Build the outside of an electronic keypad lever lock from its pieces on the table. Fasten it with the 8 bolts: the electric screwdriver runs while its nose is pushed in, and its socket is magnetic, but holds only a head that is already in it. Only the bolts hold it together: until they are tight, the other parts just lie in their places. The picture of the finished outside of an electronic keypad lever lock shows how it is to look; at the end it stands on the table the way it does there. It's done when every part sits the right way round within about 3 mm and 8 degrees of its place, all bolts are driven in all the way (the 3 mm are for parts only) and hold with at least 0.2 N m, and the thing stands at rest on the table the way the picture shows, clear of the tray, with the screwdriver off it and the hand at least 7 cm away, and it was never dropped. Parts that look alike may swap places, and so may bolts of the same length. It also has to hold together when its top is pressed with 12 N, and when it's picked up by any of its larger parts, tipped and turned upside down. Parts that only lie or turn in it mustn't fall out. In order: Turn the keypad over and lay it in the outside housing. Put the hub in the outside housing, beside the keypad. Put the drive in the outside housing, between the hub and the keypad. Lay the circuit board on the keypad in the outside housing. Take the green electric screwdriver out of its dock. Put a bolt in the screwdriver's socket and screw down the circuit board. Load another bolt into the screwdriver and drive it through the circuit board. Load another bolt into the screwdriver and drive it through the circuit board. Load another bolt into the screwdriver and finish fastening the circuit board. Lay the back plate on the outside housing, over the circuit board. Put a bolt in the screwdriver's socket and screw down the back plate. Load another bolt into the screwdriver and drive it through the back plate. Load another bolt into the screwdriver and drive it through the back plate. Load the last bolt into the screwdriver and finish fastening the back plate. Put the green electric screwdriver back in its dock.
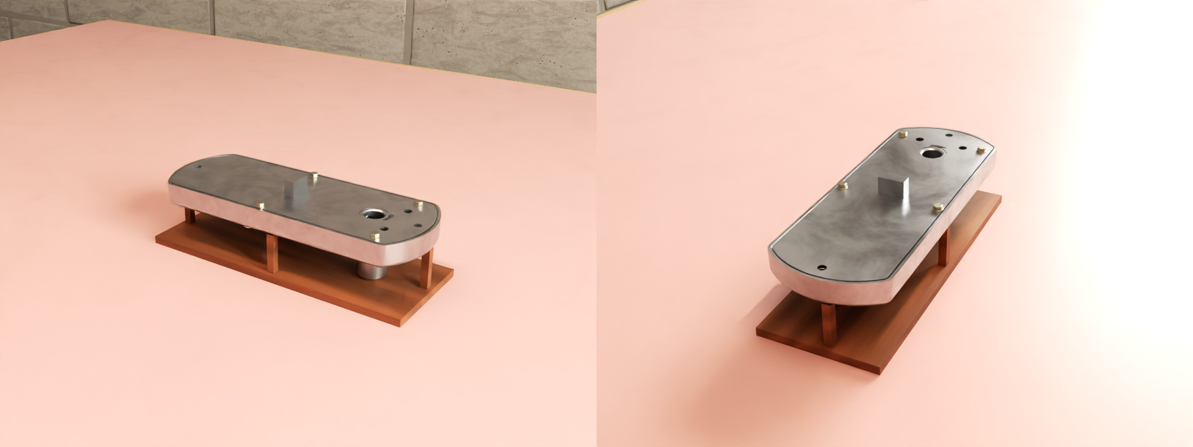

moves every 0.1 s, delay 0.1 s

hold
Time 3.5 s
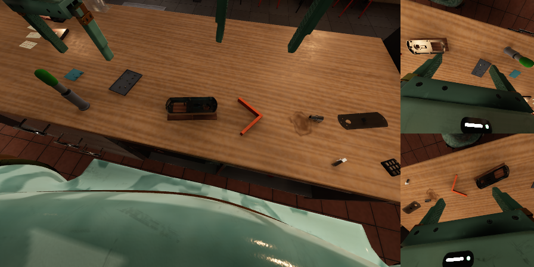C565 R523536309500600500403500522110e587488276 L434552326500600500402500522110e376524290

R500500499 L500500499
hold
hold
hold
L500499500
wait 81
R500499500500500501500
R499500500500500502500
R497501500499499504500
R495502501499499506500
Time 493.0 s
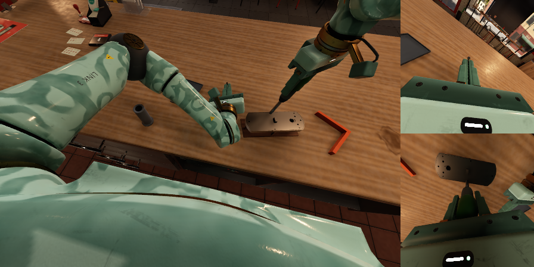C565 R567578321500600501409500458035e616511267 L526596344516519597593465492002e461550319

R500496499
hold
R499496500
R499497500
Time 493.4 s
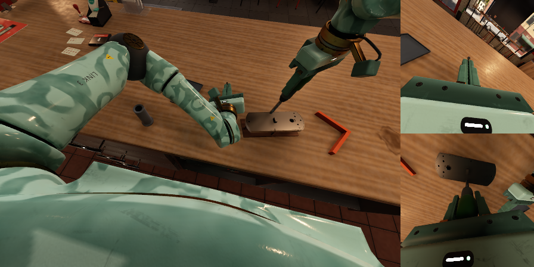C565 R567577321499600501410500457035e615510267 L526596344516519597593465492002e461550319

hold
R500498499
hold
hold
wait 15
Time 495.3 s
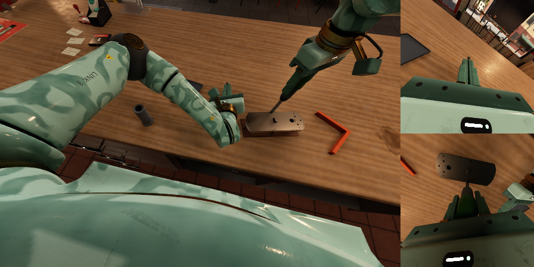C565 R567576321500600500410500457035e615510267 L526596344516519597593465492002e461550319

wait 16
R500495499
R499489499500499500500
R497481501500497500500
R493476503500495500500
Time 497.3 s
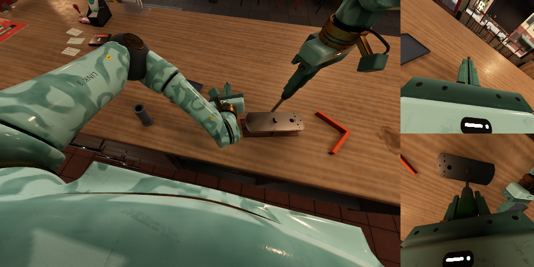C565 R567574321500600500410500456035e615509267 L526596344516519597593465492002e461550319

R483476508500488500500
R473479514500479500500
R465484519501473500500
R460488522501469500500
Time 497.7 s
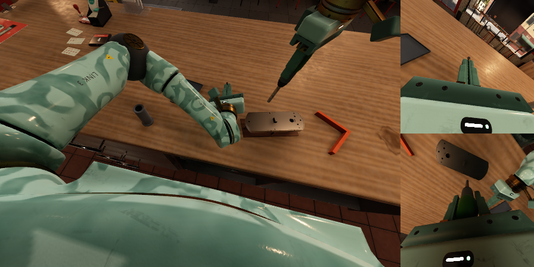C565 R558564326500600500424500436035e609505271 L526596344516519597594466492002e461550319

R458489522501467500500
R457489522501467500500
R459490522501469500500
R462492520501472500500
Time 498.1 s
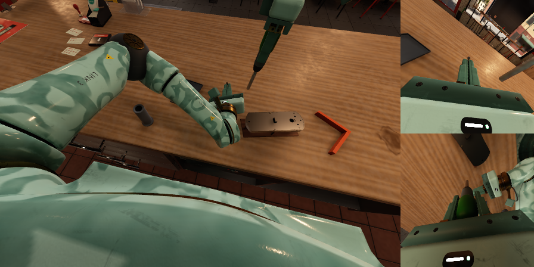C565 R540559336500600500464500407035e594507284 L526596344516519597593465492002e461550319

R468497516501479500500
R476501512501488500500
R485504508500494500500
R492504505
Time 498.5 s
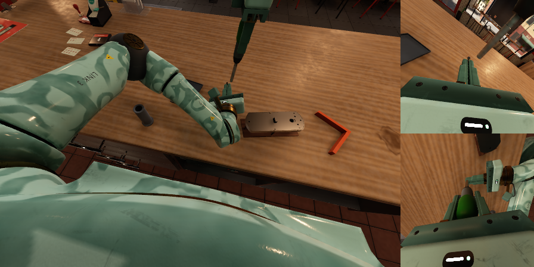C565 R527559343500600500490500400035e579510291 L526596344516519597593465492002e461550319

R497503502
R499501500
hold
hold
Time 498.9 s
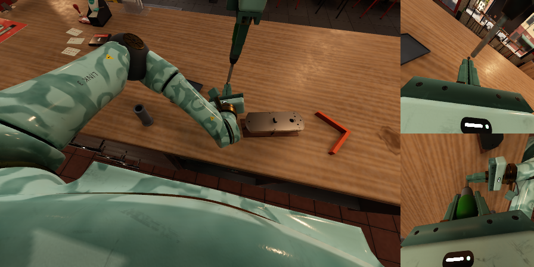C565 R526561344500600500491500400035e576512292 L526596344516519597593465492002e461550319

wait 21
R500500499
R500502500
R499502500
R499502499
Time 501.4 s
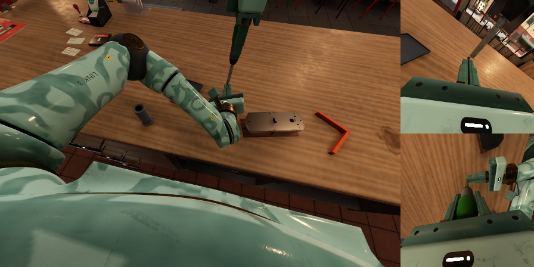C565 R526561344500600500491500400035e576512292 L526596344516519597593465492002e461550319

R500502499501500500500
R500501500 L500499499
R499501500
R498501499
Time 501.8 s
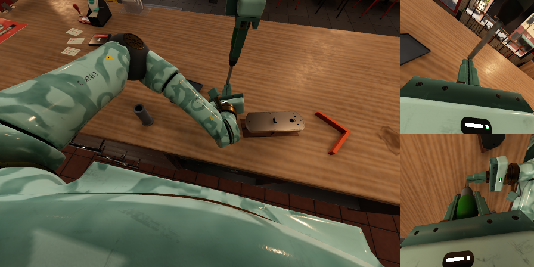C565 R525563344499600501491500400035e576513292 L526597344516519597594466492002e461550319

hold
R498500499
L500498499502500504500
R498500500500500501500 L499498499502500510500e507495499
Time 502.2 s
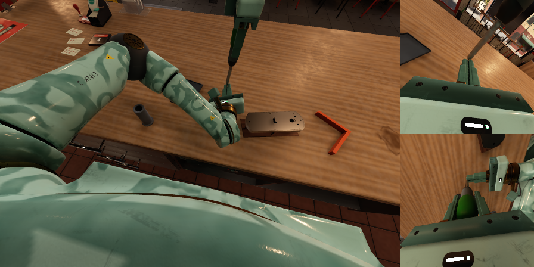C565 R525563344500600501491501400035e576513292 L526597344516520597593465492002e461550319

R499500499 L498498500502500515500
L498498500502500516500
R500500499500493501500 L498498500502500515500
R500500499500482501500 L498498500502500514500
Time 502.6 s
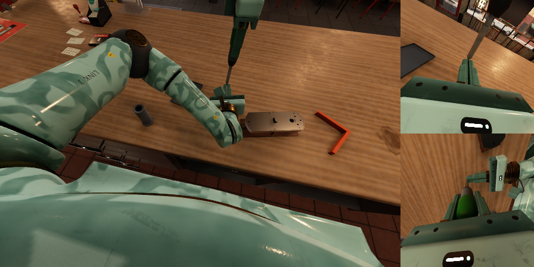C565 R525563344500600501491501400035e576513292 L525597344512520597598482492002e464548319

R500501499500471501500 L498498500502500510500
R500500499500463500500
R500500500500460500500
R499500499500459500500
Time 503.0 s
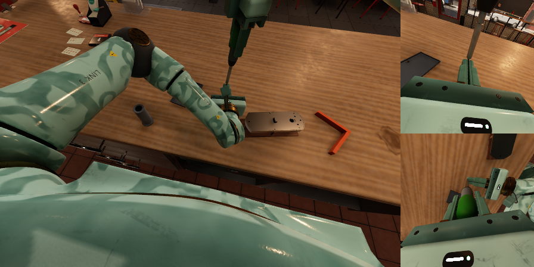C565 R525563344499600501531501405035e576517293 L525596344509520598600499491002e465548319

R500500499500465500500
R500500499500475500500
R500500499499495500500
R500500499500519500500 L500499499
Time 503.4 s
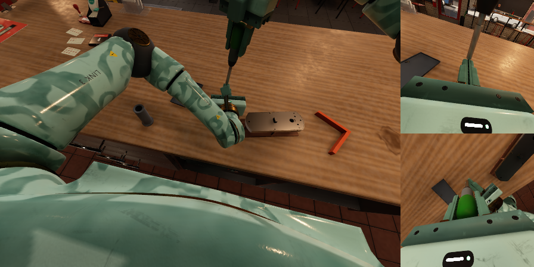C565 R525563344499600500572501431035e576522294 L525597344508520598600499492001e465548319

R500500499500534500500
R500500499500540500500
R500500499500538500500
R500500499500534500500
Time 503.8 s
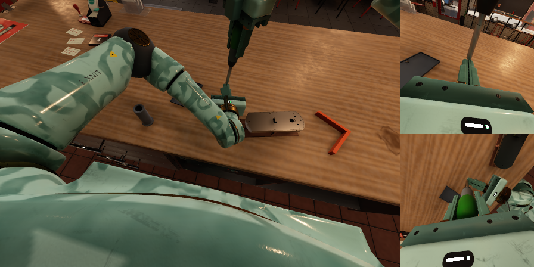C565 R525563344499600500547500412035e576518293 L525597344509520598600499491001e465548319

R500500499500524500500
R500500499500510500500
hold
hold
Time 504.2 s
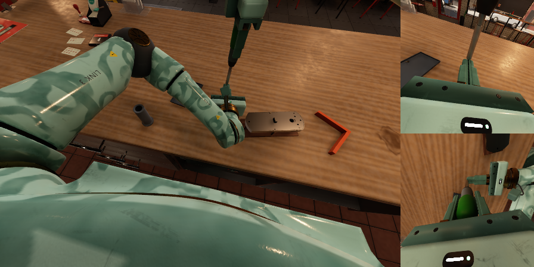C565 R525563344499600500505500400035e576515293 L525597344509520598600499491001e465548319

hold
R500500499500496500500
R500500499500484500500
R500500499500471500500
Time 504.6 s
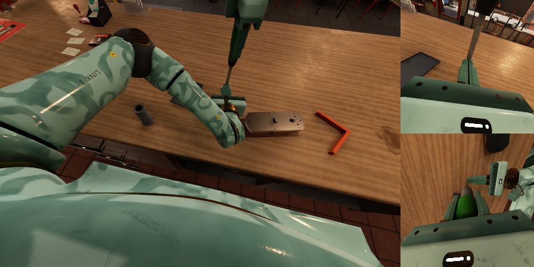C565 R525563344499600500507501400035e576515293 L525597344509520598600499491001e465548319

R500500500500464500500
R500500500500461500500
R500500499500462500500
R500500499500466500500
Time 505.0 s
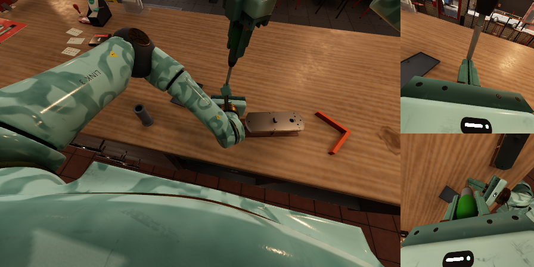C565 R525563344499600500555500417035e576520294 L525597344508520598600499492001e465548319

R499500499500473500500
R499500499500481500500
R499500499500491500500
R500500499500498500500
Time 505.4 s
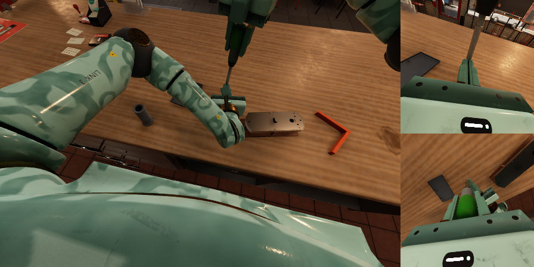C565 R525563344499600500585501447035e576524294 L525597344508520598600499492002e465548319

hold
hold
hold
R500500499500510500500
R500500499500523500500
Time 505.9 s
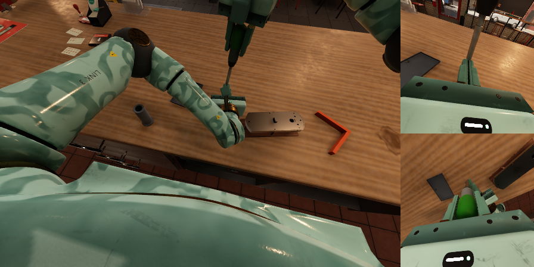C565 R525563344499600500584501446035e576524295 L525597344509520598600499491002e465548319

R500499499500533500500
R499499499500538500500
R499500499500538500500
R500500499500537500500
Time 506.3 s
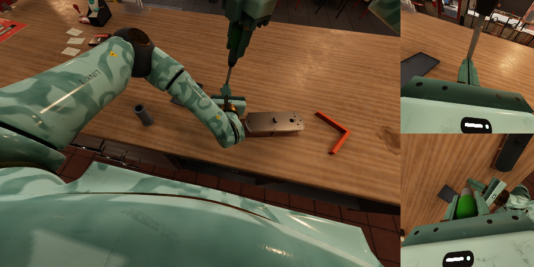C565 R525563344499600500547501412035e576520294 L525597344509520598600499491001e465548319

R500499499500531500500
R500500499500523500500
R500500499500513500500
hold
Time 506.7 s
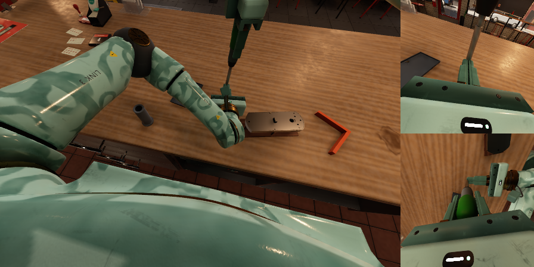C565 R525563344499600500509501400035e576516293 L525597344509520598600499491001e465548319

hold
R500499499500500500500
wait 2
L500499500500500500514
L500499500500500500508
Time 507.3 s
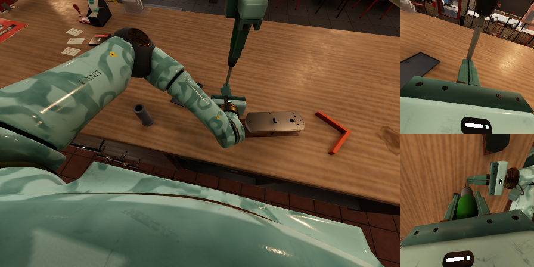C565 R525563344499600501505501400035e576515293 L525597344509520598600499491002e465548319

R499498499
hold
hold
R500496500
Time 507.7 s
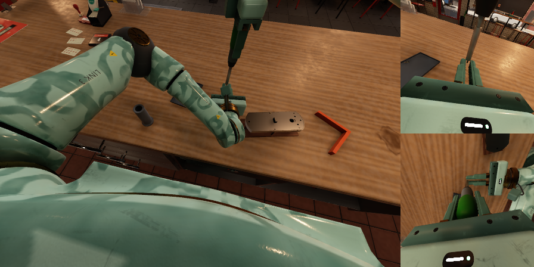C565 R525563344499600500505500400035e576515293 L525596344509520598600499491009e465547319

R500493500
R500490499
R500489499
R500491499
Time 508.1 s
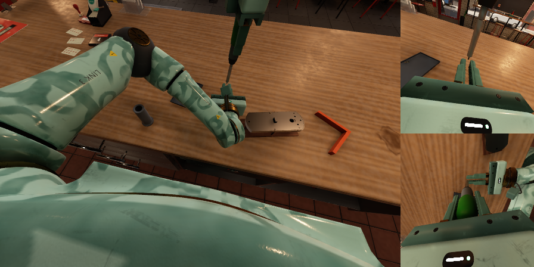C565 R525561344499600500505501400035e576514293 L525596344509520598600499491009e465548319

R499494499
hold
R500498499
hold
hold
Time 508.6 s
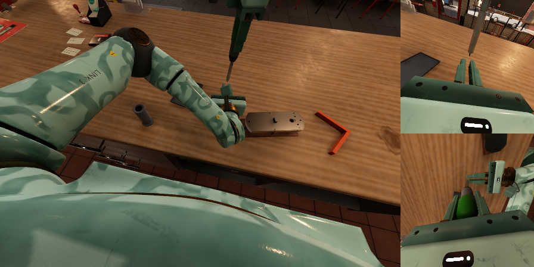C565 R525559344499600500505500400035e576513292 L525597344509520598600499491009e465548319

hold
hold
hold
hold
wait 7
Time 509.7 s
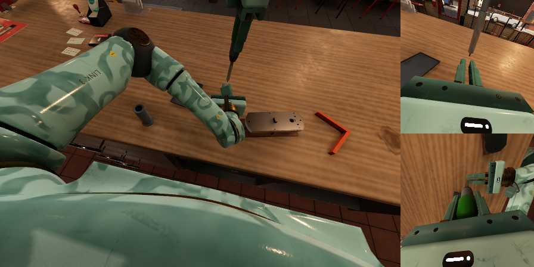C565 R525559344499600500505500400035e576513292 L525596344509520598600499491009e465548319

hold
R502497497 L499499496
R507496495500499500500 L499499493
R516497490500496500500 L498497489498501502500
R524499485500491500500 L497495486495502505500e497493502
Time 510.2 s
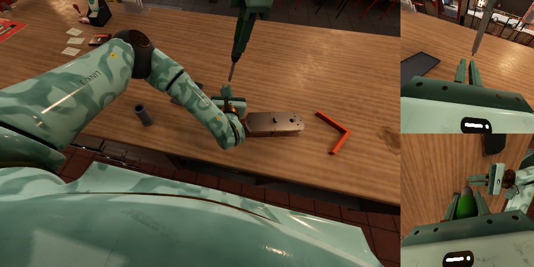C565 R527558343499600500506501400035e578512292 L525596343509520598600499491009e465548319

R532501481500485500500 L495492487490505510500
R538504477499481500500 L494489490485507514500
R540507476499478500500 L492487494481508518500
R541507475499477500500 L490485497478509520500
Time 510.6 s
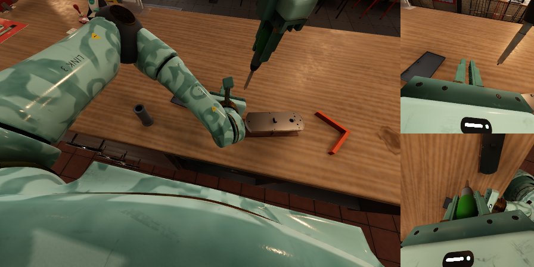C565 R542560334499600501530501405035e593515286 L522593337512540591597514482009e462540321

R541507475499477499500 L490484498477510521500
R540507475500477499500 L490483498477511521500
R540508476500476500500 L489482497476511521500
R540507476499476500500 L488482497477510521500
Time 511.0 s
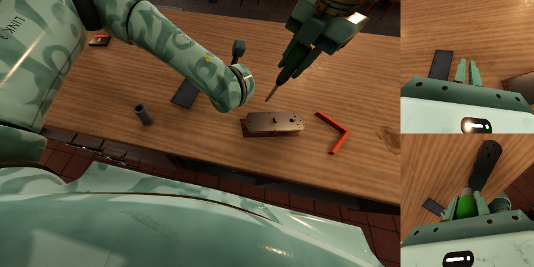C565 R560564323499600501562501421035e611522276 L517586337506571570585534458009e451525323

R540507475499477500500 L487484498477510519500e488488500
R540508475499477500500 L485488499478511517500
R539508477499478499500 L480498505481511514500
R536507478500480499500 L476508511485510509500
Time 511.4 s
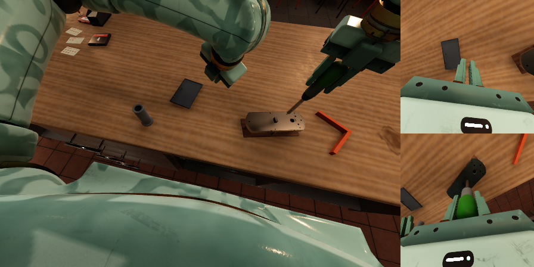C565 R578567313499600500585501448035e623528262 L511579336493590543565537433009e445519323

R528509482500485500500 L472519516487510504500
R520510487499491500500 L469527521489510500500
R512509492499496499500 L468530523490510499500
R506507496 L469530523490510499500
